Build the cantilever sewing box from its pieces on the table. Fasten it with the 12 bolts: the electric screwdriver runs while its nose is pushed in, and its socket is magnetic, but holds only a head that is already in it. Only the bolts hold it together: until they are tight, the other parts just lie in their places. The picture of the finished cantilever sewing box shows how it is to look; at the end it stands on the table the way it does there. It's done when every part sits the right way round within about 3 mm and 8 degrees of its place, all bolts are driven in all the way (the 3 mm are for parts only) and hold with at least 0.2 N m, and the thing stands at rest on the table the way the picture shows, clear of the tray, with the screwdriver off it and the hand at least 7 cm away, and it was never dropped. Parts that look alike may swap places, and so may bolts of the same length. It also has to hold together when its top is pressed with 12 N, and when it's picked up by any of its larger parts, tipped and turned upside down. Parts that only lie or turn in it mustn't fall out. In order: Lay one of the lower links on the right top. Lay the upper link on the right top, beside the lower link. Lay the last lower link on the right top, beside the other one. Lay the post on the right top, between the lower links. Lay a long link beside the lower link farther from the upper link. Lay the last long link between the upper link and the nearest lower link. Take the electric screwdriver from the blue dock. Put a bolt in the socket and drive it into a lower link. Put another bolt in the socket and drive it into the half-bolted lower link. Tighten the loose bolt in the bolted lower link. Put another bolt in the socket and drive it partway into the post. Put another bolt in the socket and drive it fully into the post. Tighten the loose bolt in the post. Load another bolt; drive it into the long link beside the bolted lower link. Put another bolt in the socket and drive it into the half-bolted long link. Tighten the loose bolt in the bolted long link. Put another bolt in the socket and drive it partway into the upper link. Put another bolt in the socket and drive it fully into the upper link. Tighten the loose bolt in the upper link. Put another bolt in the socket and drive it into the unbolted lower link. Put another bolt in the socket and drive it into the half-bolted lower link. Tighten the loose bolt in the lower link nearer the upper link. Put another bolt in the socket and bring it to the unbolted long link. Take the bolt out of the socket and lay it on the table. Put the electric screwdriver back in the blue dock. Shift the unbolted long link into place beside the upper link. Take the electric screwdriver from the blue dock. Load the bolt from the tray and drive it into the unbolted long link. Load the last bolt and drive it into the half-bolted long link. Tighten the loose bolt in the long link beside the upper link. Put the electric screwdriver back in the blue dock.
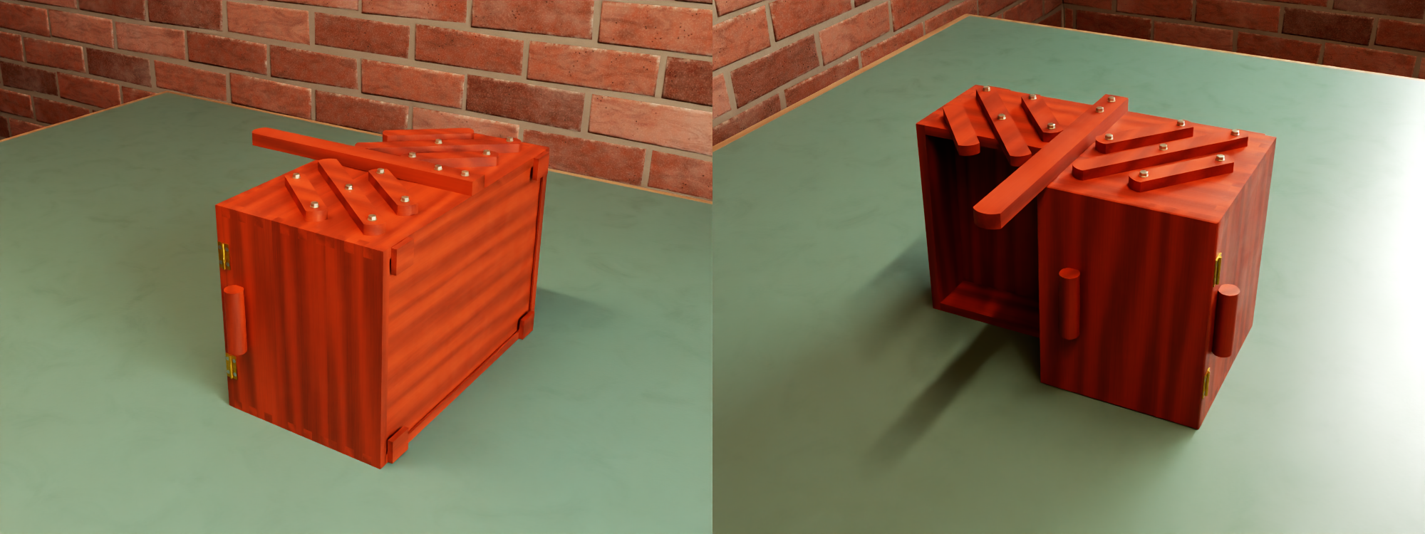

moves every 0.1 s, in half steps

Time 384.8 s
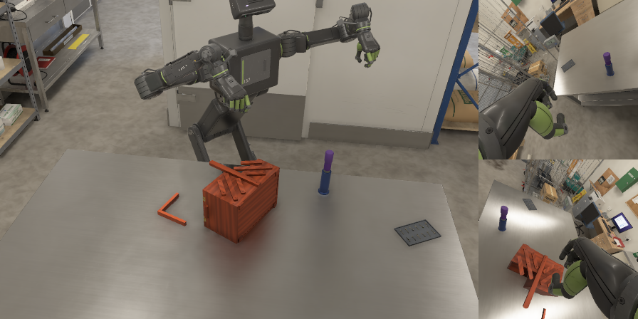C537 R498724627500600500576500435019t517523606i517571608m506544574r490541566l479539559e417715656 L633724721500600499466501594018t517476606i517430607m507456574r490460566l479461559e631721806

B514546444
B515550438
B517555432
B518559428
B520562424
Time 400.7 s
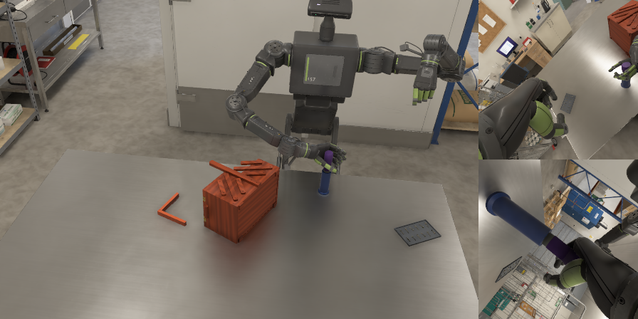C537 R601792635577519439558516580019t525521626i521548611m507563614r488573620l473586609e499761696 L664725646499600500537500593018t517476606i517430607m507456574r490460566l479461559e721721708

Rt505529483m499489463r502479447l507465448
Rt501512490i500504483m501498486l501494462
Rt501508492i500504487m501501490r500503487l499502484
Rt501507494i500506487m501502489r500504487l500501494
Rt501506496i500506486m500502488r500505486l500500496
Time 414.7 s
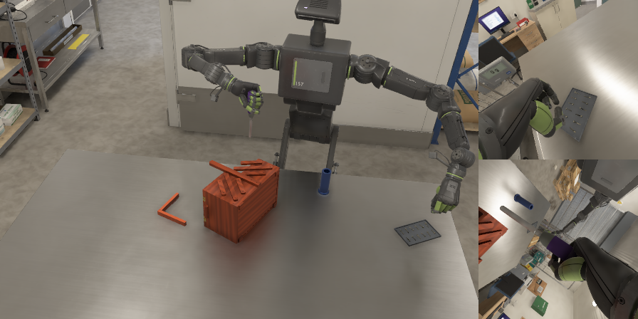C537 R519731638541528413586520547000t535561604i519534571m505534571r491531566l479538554e450723734 L684808586475597507530501596000t518462604i519443605m507457569r490460562l479461555e701739676

L543576470503494503500t500498500i500502500m500500497r500500497l500499498
L535558476501494504500m500500497l500499498
L526540484t500498500i500502500m500500497r500499497l500500498e445542449
L515522493500498500500t499503502i499498502m499500508r500500507l500501506
Rm500509486 Ll500501507
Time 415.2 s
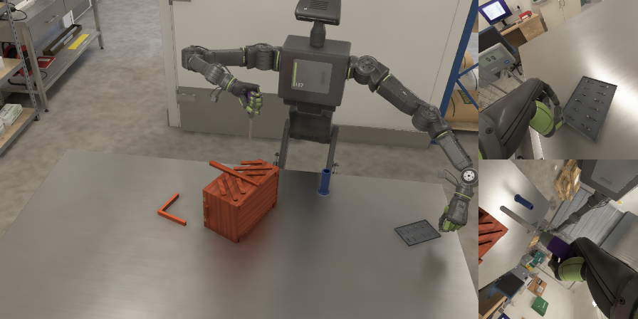C537 R519732638541528413586520547000t535561604i519534571m505534571r491531566l479538554e450724734 L692823580472596507526500596000t518460604i519445605m507457565r490459558l479460553e687752663

Lt500504502
L500498503500500500500i500499501m500499502
hold
hold
hold
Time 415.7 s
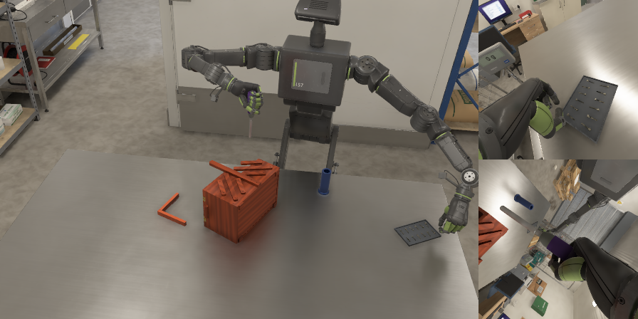C537 R519731638541528413586520547000t535561604i519534571m505534571r491531566l479538554e450724734 L692823580472596508526500596000t518464606i519441608m506457574r490460566l479461560e685752662

hold
hold
hold
Rl501500501
hold
Rm501509486
hold
Rl501501500
hold
hold
Rm500509486
hold
hold
Rl501500500
hold
Rm499509486
hold
hold
Ri501510487
hold
hold
hold
hold
hold
hold
hold
Rm500509486
hold
hold
Ri500510487l501499500
hold
hold
Rl501500500
hold
hold
hold
Rl501501500
hold
hold
hold
hold
hold
Rm501509486
hold
hold
hold
hold
Rm500509486
hold
hold
hold
Rm499509486
hold
hold
hold
hold
hold
hold
hold
hold
hold
Ri500511487m500509486
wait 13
Rm501509486
hold
hold
hold
hold
Rm500509486
hold
Ri501510487
Rl501500500
hold
Rm499509486
hold
hold
hold
hold
hold
hold
hold
Rm500509486
hold
hold
hold
hold
hold
hold
hold
hold
hold
hold
hold
hold
Ri500511488
hold
hold
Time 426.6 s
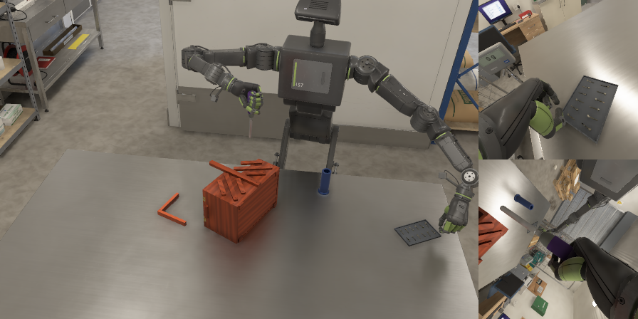C537 R519731638541528413586520547000t535561604i519535571m505534571r491531566l479538554e450724734 L692823580472596508526500597000t518464606i519441608m506457574r490460566l479461560e686752662

hold
hold
hold
hold
Ri500510487
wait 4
Rm501509486
hold
hold
L497494503
Rm500509486 L494482505
Ri501510487 L490466510
L483448517
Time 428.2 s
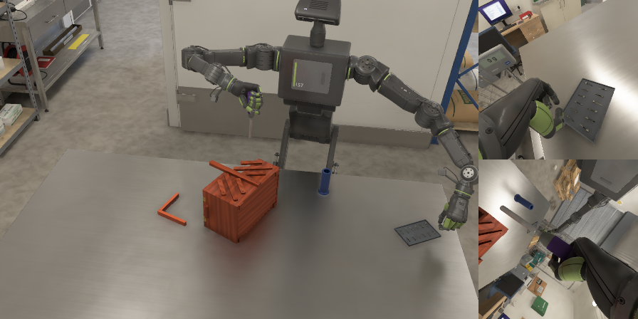C537 R519731638541528413586520547000t535561604i519534571m506534571r491531566l479538554e450724734 L691820580472596508526500597000t518465606i519441608m506457574r490460566l479461560e690749666

L468436521
L439442524500504500500
L413454523500506500500
Rm499509486 L399462522500506500500
L394466523500506500500
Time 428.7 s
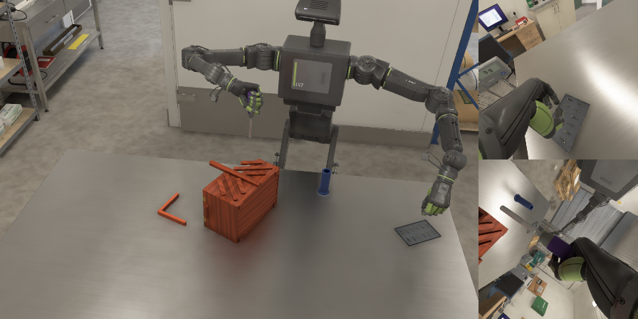C537 R519731638541528413586520547000t535561604i520534571m505534571r491531566l479538554e450724734 L671806587473596508530500596000t518465606i519441608m506457574r490460566l479461560e701739676

L395470524500506503500e505480503
L393472524500508503500
L394472523500508500500
L397474523500506500500
L397472523501506502500
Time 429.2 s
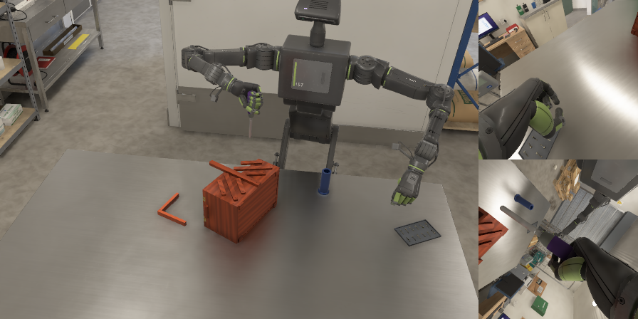C537 R519731638541528413586520547000t535561604i520534571m505534571r491531566l479538554e450724734 L643799593473596510535500594000t518465606i519441608m506457574r490460566l479461560e701735675

L394470525501506502500
Rm500509486 L395470524500506500500
L397472523500506500500e475496464
Re500496500 L406474521500506500500
L419478518500506500500
